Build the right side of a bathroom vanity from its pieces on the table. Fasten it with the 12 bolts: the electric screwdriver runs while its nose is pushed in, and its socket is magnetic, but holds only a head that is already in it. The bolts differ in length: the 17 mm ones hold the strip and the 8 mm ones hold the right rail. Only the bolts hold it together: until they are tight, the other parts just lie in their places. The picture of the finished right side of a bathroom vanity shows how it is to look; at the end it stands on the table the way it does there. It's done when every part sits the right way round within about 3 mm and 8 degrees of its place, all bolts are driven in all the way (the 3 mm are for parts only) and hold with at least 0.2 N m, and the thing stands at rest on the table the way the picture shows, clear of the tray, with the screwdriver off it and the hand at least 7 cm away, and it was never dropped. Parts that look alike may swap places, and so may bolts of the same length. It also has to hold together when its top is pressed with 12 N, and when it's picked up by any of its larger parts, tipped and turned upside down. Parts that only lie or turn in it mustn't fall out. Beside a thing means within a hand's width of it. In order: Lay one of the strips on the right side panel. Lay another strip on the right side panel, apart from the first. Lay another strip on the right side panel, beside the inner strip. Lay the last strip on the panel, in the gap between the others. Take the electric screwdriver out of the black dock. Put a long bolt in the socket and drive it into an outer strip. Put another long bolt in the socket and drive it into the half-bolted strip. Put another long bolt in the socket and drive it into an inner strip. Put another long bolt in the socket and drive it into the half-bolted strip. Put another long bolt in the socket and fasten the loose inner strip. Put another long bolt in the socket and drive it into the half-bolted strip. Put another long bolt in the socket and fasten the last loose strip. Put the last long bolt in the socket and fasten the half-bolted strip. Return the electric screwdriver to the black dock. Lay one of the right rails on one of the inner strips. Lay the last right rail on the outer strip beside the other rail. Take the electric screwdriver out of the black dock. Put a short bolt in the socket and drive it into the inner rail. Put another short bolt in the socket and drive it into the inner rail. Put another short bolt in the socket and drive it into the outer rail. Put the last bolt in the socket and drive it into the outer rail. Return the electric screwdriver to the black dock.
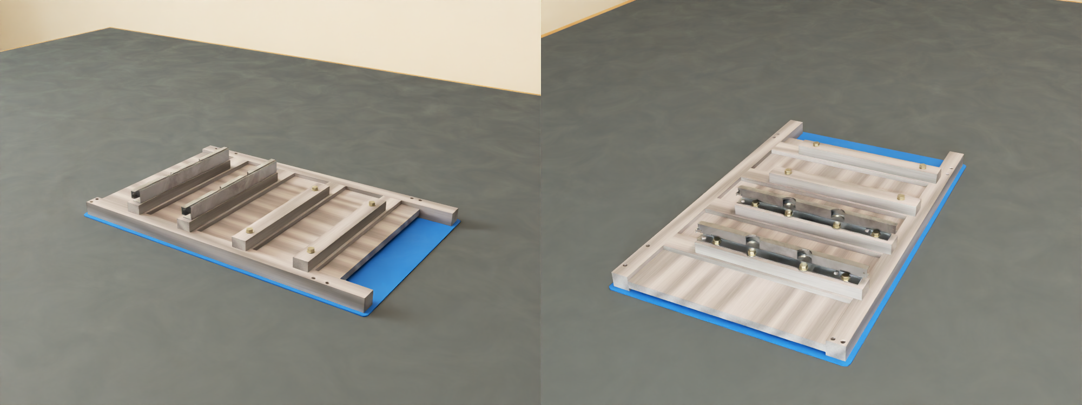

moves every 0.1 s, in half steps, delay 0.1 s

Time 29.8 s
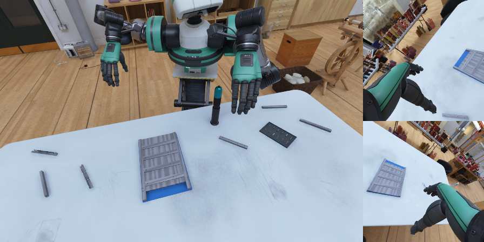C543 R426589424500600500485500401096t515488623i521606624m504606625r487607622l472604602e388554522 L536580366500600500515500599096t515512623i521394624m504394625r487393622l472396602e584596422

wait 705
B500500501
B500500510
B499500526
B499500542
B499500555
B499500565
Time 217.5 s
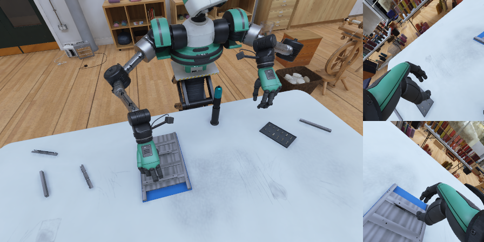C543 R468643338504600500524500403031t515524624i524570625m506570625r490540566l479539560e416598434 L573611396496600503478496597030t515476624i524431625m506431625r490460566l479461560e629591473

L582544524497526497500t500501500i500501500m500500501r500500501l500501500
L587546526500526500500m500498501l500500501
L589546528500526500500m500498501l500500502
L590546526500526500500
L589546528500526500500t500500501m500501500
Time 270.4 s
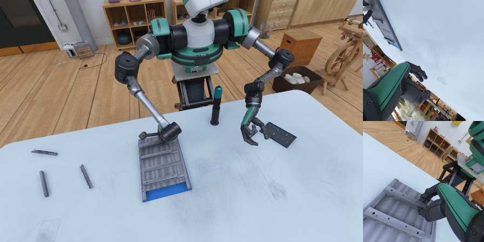C543 R467657386487599505478492597010t516536624i524560625m507560625r489543556l478542551e436579419 L573638368547538420581446523031t515476624i524430626m506430626r490460566l479461559e624605473

hold
hold
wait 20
R500506500499502501500
R499514501497504506500
R499518501497504506500
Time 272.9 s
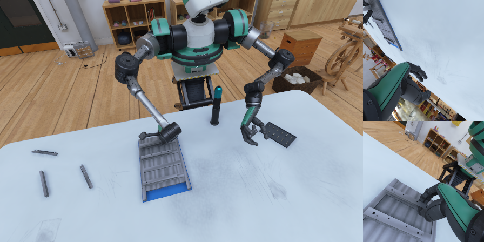C543 R467657386487599505479492597010t516536624i524560625m507560625r489543556l478542551e436580419 L573638368547538420581446523031t515476624i524430626m506430626r490460566l479461559e624605473

R499514501
hold
R500502500
hold
hold
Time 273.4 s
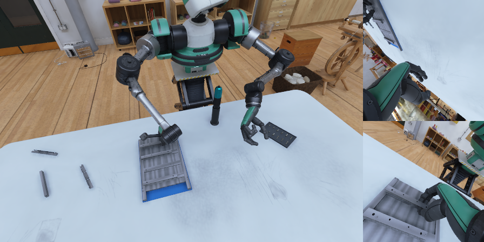C543 R466660386484599504481493598010t516536624i524560625m507560625r489543556l478542551e437581419 L573638368547538420581446523031t515476624i524430626m506430626r490460566l479461559e624605473

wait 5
R500500500
hold
R500500497m499499500
hold
R501502499
Rm500498500
R501500501
R500500506
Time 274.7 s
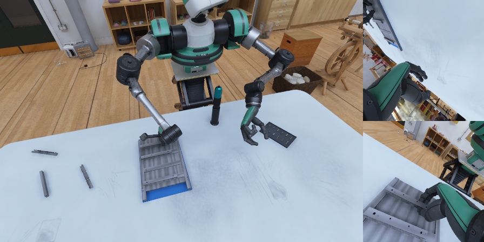C543 R466660386484599504481493598010t516536624i524561625m506560625r489543556l478542551e438581419 L573638368547538420581446523031t515476624i524430626m506430626r490460566l479461559e624605473

R499502507
R496502504
R497500500t500508498
R497500497m500501501
R498502496
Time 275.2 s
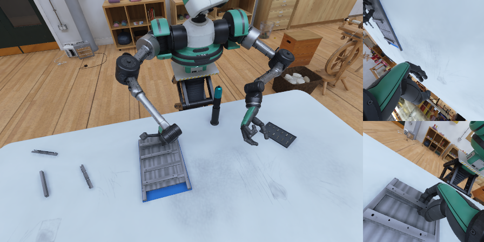C543 R466660387484599504481493598010t517535624i524560625m506559625r489543556l478542551e437581419 L573638368547538420581446523031t515476624i524430626m506430626r490460566l479461559e624605473

R500502497m500499500
R500502500t501507498
hold
hold
hold
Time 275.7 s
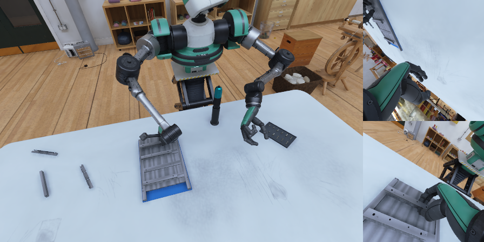C543 R466660386484599504481493598010t516536624i524561625m506560625r489543556l478542551e437581419 L573638368547538420581446523031t515476624i524430626m506430626r490460566l479461559e624605473

hold
hold
Re486544509
hold
R497502500m500498499
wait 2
